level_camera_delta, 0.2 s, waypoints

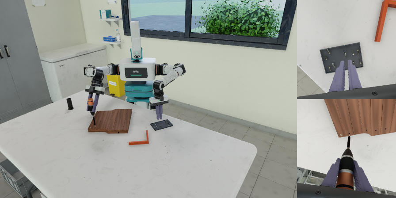R -428 688 1284, -21 84 -50, 92 0 -39, 36. L 43 806 1341, -1 100 0, -94 -1 -34, 10. Base. Camera 875, -2 44 90, 100 4 0

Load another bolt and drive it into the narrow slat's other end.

R500501501500500500464 L501518497500501500501 B500500500
